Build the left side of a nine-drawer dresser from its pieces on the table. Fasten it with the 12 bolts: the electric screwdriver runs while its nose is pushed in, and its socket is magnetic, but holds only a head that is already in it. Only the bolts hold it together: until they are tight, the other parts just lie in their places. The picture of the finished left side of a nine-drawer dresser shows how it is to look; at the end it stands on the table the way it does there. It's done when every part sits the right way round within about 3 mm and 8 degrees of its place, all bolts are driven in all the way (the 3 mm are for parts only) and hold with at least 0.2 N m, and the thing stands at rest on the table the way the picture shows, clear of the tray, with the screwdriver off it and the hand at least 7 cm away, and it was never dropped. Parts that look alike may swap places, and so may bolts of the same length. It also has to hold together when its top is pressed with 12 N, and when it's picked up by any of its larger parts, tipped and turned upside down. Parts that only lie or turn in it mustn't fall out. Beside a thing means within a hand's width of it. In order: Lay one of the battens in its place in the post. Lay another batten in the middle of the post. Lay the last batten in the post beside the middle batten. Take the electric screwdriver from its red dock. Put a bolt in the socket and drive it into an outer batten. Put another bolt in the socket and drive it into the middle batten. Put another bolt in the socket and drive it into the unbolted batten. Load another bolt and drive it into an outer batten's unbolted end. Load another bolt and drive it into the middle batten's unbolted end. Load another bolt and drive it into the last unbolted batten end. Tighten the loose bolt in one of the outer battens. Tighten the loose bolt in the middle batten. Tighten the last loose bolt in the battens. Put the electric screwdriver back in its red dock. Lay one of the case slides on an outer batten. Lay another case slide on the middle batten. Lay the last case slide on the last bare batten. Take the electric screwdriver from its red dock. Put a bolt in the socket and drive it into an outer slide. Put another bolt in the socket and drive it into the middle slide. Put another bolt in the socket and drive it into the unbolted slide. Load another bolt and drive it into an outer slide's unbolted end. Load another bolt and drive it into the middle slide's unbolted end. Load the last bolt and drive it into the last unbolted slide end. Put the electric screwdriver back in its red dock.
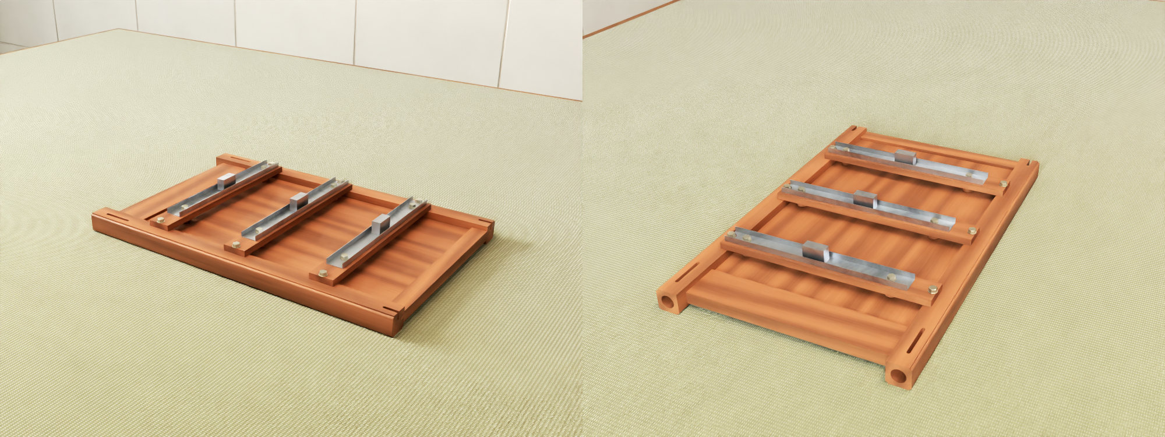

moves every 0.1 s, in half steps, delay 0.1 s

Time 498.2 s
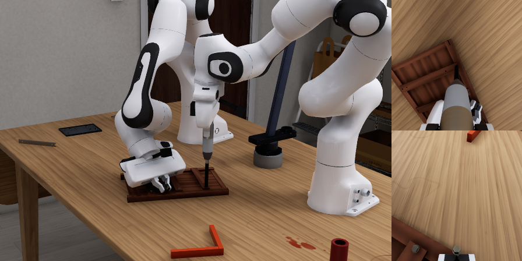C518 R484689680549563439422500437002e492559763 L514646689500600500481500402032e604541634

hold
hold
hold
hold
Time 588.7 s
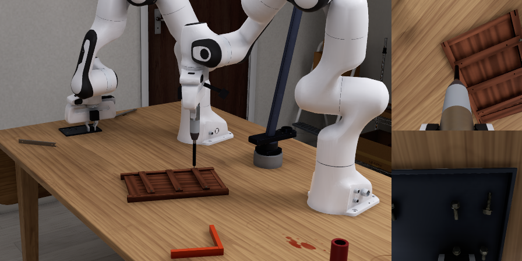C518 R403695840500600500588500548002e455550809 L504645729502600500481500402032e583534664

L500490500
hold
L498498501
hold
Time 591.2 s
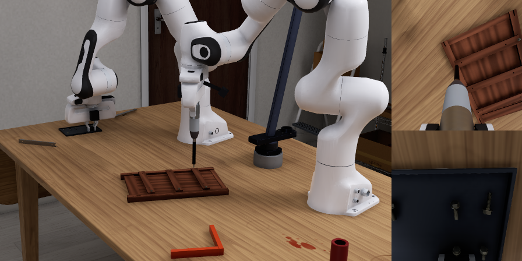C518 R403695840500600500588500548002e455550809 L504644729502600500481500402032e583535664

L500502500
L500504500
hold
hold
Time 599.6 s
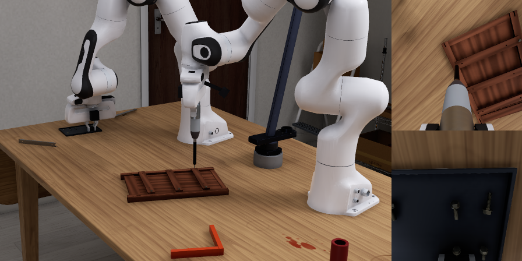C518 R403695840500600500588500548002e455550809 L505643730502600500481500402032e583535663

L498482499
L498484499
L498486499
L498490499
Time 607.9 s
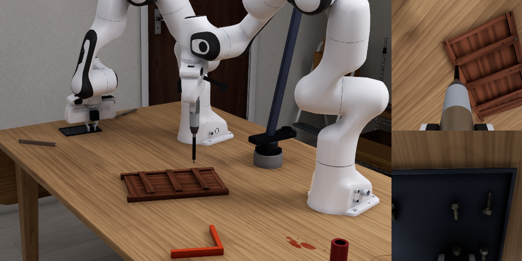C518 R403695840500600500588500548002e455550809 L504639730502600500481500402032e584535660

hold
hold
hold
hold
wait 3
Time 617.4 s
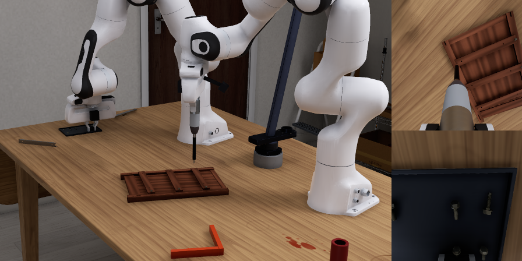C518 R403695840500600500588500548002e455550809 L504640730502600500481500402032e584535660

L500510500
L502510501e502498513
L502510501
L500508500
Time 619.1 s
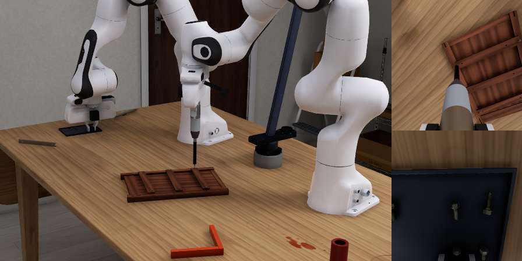C518 R403695840500600500588500548002e455550809 L505643730502600500481500402032e584534664

L498498501
hold
hold
hold
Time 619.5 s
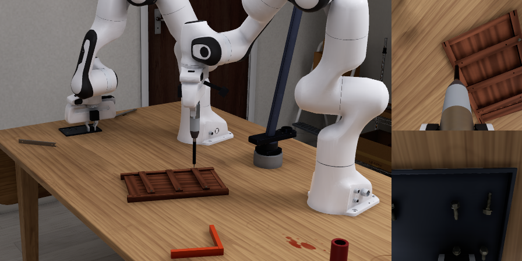C518 R403695840500600500588500548002e455550809 L504643730502600500481500402032e584534664

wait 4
L501498498
hold
hold
hold
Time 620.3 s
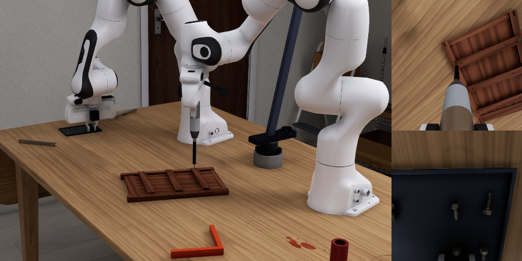C518 R403695840500600500588500548002e455550809 L504643730502600500481500402032e584534664

hold
hold
hold
hold
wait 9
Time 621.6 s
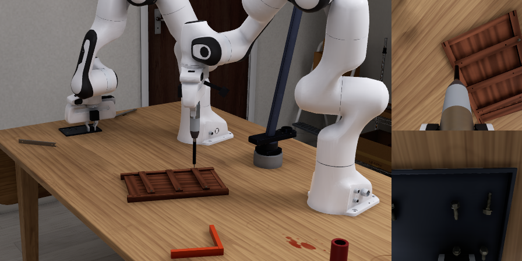C518 R403695840500600500588500548002e455550809 L504643730502600500481500402032e584534664

hold
hold
hold
hold
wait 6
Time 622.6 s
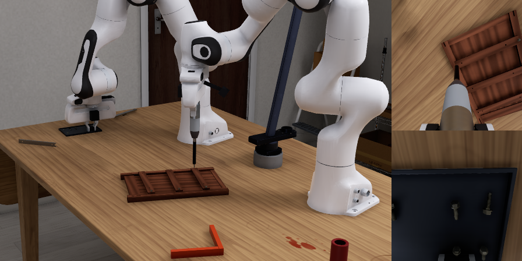C518 R403695840500600500588500548002e455550809 L504643730502600500481500402032e584534664

hold
hold
hold
hold
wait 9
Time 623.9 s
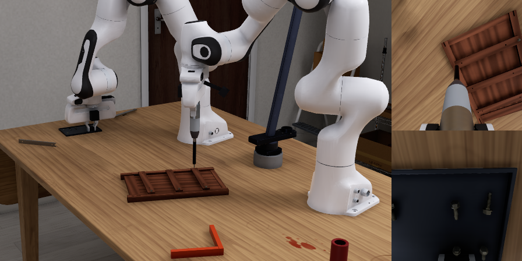C518 R403695840500600500588500548002e455550809 L504643730502600500481500402032e584534664

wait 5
L500500500
L500502500
L502504501
hold
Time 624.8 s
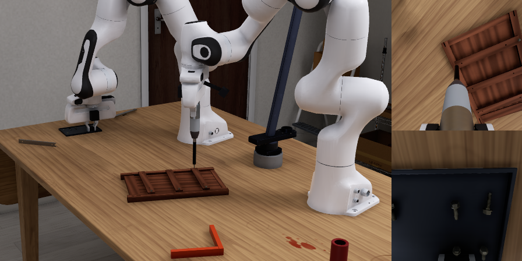C518 R403695840500600500588500548002e455550809 L504644730502600500481500402032e584534664

L500502500
L498504499
hold
hold
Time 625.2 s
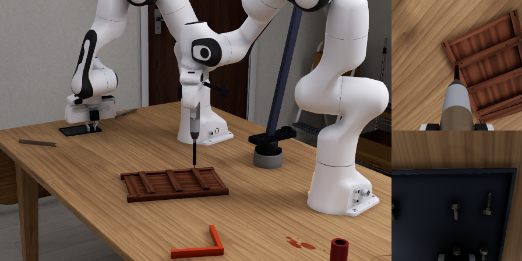C518 R403695840500600500588500548002e455550809 L504644730502600500481500402032e583534665

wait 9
L500498500
L501494498
L500492500
L500494500
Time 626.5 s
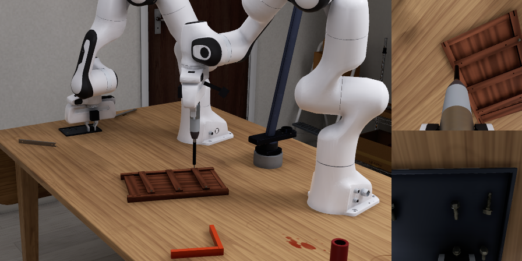C518 R403695840500600500588500548002e455550809 L504643729502600500481500402032e584534663

hold
L498498501
hold
hold
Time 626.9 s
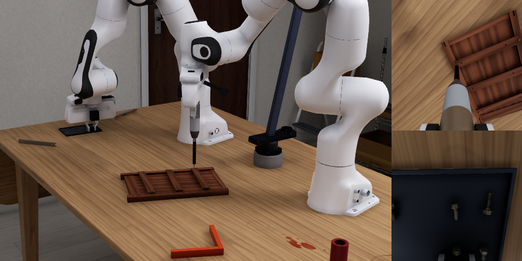C518 R403695840500600500588500548002e455550809 L504643730502600500481500402032e583534664

hold
hold
hold
hold
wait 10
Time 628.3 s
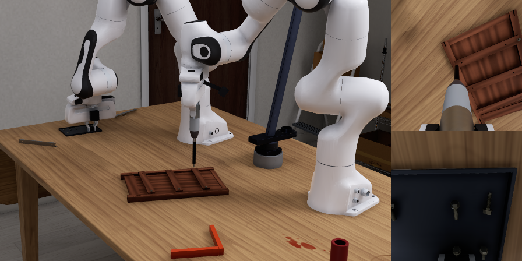C518 R403695840500600500588500548002e455550809 L504643730502600500481500402032e583534664

hold
L500500500
L500502500
L500504500
hold
L500502500
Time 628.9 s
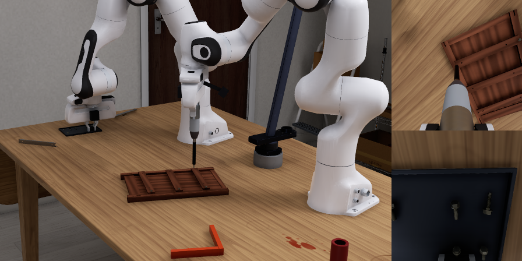C518 R403695840500600500588500548002e455550809 L504644730502600500481500402032e583534665

L500502500
hold
hold
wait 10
L501496498
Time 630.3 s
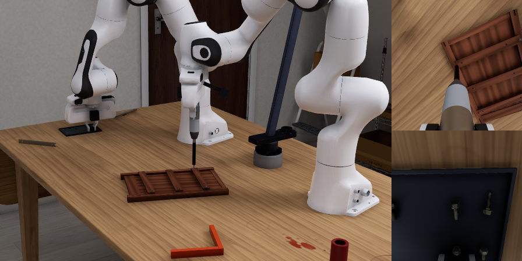C518 R403695840500600500588500548002e455550809 L504644730502600500481500402032e583534665

L501492498
L500492500
hold
hold
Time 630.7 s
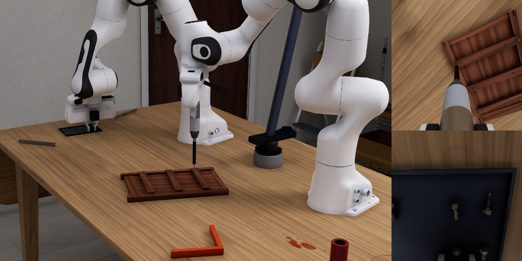C518 R403695840500600500588500548002e455550809 L504643729502600500481500402032e584534663

hold
L499498498
hold
hold
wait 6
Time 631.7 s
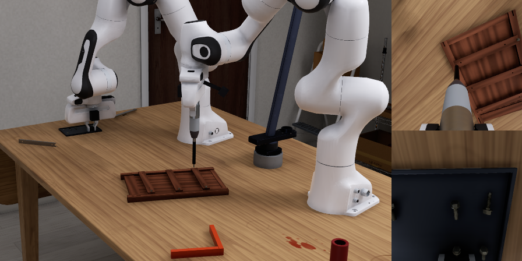C518 R403695840500600500588500548002e455550809 L504643729502600500481500402032e583535663

hold
hold
hold
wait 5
L499500502
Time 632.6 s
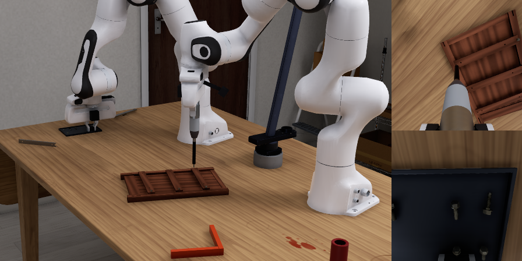C518 R403695840500600500588500548002e455550809 L504643729502600500481500402032e583535663

hold
hold
hold
L500498500
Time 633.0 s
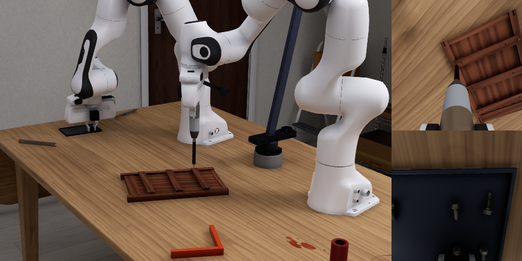C518 R403695840500600500588500548002e455550809 L504643729502600500481500402032e583534664

hold
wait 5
L500500500
L499502502
L499502502
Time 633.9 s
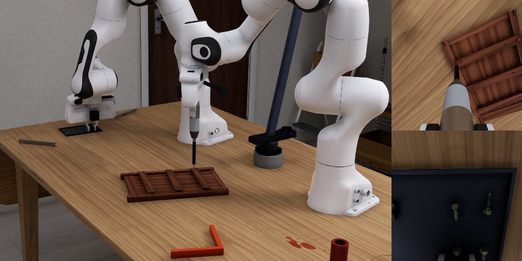C518 R403695840500600500588500548002e455550809 L504643729502600500481500402032e583534664

L500502500
L500502500
L500502500
hold
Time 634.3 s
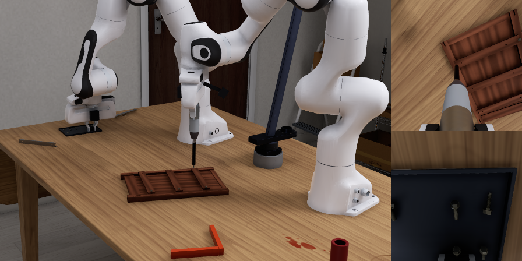C518 R403695840500600500588500548002e455550809 L504644730502600500481500402032e583534665

hold
L500502500
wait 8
L500500500
L500494500
L500492500
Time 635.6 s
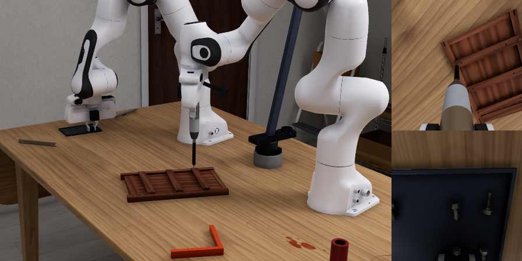C518 R403695840500600500588500548002e455550809 L504644730502600500481500402032e583534664

hold
hold
L501498502
hold
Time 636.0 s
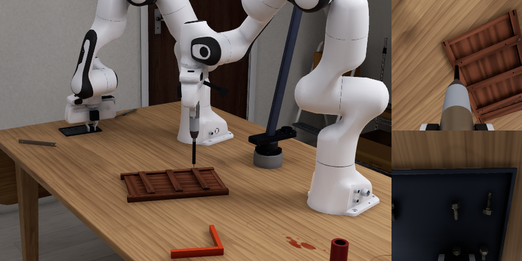C518 R403695840500600500588500548002e455550809 L504643730502600500481500402032e583534664

hold
hold
hold
hold
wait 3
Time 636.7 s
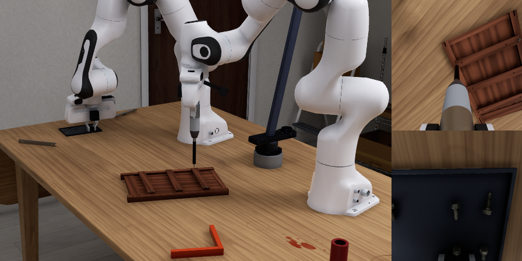C518 R403695840500600500588500548002e455550809 L504643730502600500481500402032e583534664

hold
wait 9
L502500501
L502502501
L500502500
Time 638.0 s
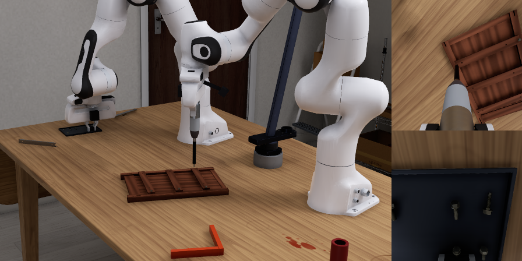C518 R403695840500600500588500548002e455550809 L504643730502600500481500402032e583534664

L500502500
L500502500
L500502500
L500502500
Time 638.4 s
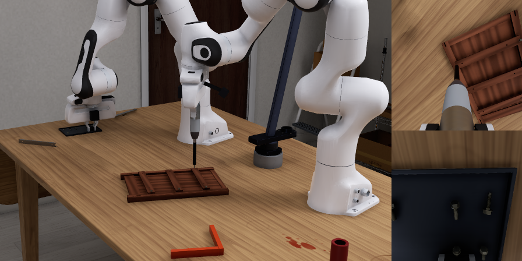C518 R403695840500600500588500548002e455550809 L504644730502600500481500402032e583534664

hold
L500502500
hold
hold
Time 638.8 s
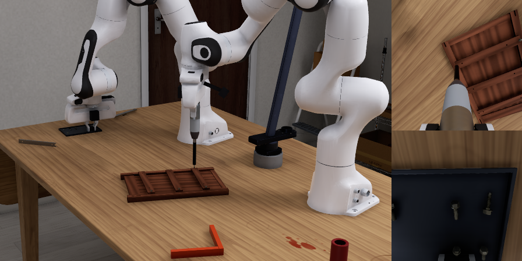C518 R403695840500600500588500548002e455550809 L504644730502600500481500402032e583534665

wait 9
L500500500
hold
L500496500
L499492502
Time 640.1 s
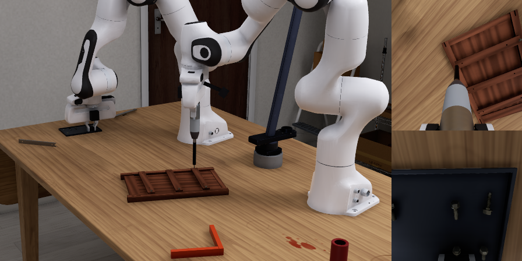C518 R403695840500600500588500548002e455550809 L504644730502600500481500402032e583534664

L500488500
L498486499
L498484499
L498484499
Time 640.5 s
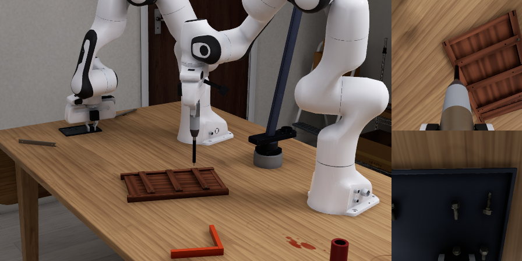C518 R403695840500600500588500548002e455550809 L504641730502600500481500402032e584535662

L499486498
L500488500
L500492500
hold
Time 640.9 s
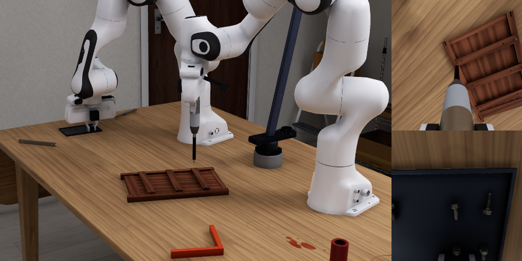C518 R403695840500600500588500548002e455550809 L504639730502600500481500402032e584535660

hold
hold
hold
hold
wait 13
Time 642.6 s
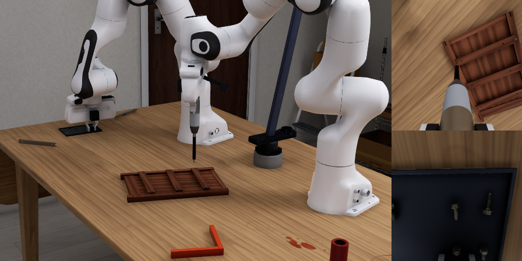C518 R403695840500600500588500548002e455550809 L504639730502600500481500402032e584535660

hold
hold
hold
hold
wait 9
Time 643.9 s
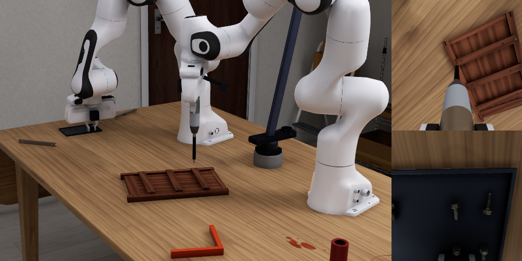C518 R403695840500600500588500548002e455550809 L504639730502600500481500402032e584535660

hold
hold
hold
hold
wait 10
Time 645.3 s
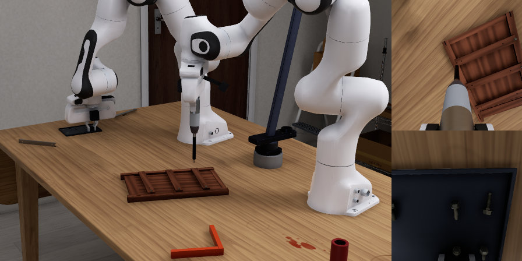C518 R403695840500600500588500548002e455550809 L504639730502600500481500402032e584535660

hold
hold
hold
hold
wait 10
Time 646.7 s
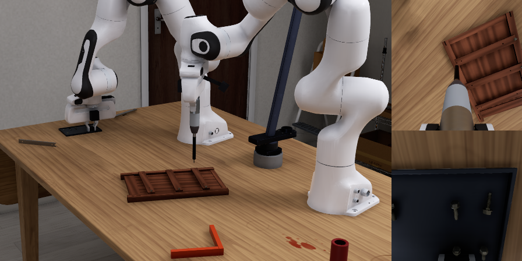C518 R403695840500600500588500548002e455550809 L504639730502600500481500402032e584535660

hold
hold
hold
hold
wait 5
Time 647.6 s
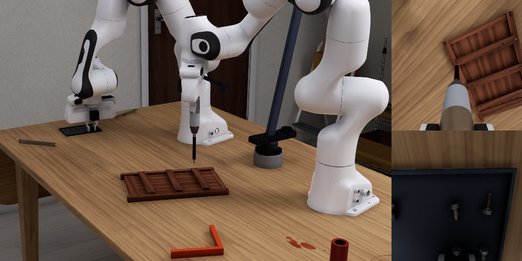C518 R403695840500600500588500548002e455550809 L504639730502600500481500402032e584535660

hold
hold
hold
hold
hold
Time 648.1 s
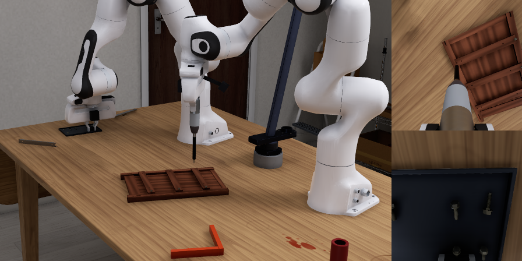C518 R403695840500600500588500548002e455550809 L504639730502600500481500402032e584535660

hold
hold
hold
hold
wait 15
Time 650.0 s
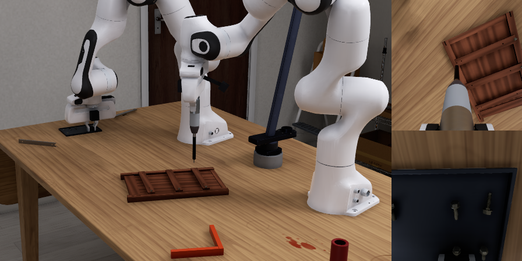C518 R403695840500600500588500548002e455550809 L504639730502600500481500402032e584535660

hold
hold
hold
hold
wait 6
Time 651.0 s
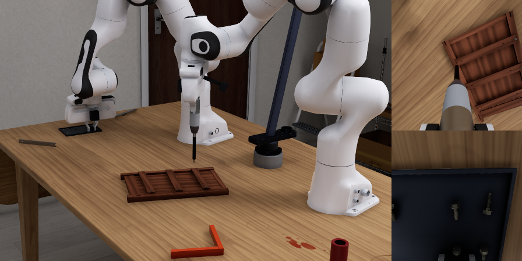C518 R403695840500600500588500548002e455550809 L504639730502600500481500402032e584535660

hold
hold
hold
hold
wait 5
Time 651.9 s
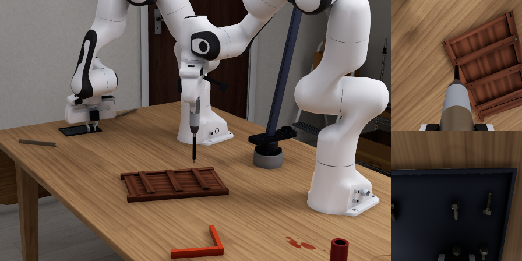C518 R403695840500600500588500548002e455550809 L504639730502600500481500402032e584535660

hold
hold
hold
hold
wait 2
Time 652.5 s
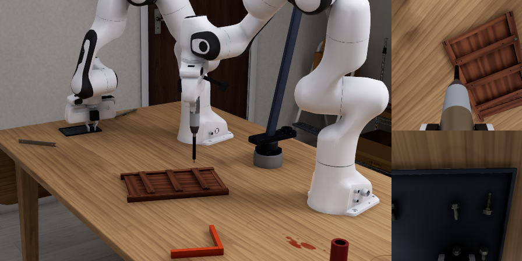C518 R403695840500600500588500548002e455550809 L504639730502600500481500402032e584535660

hold
hold
hold
hold
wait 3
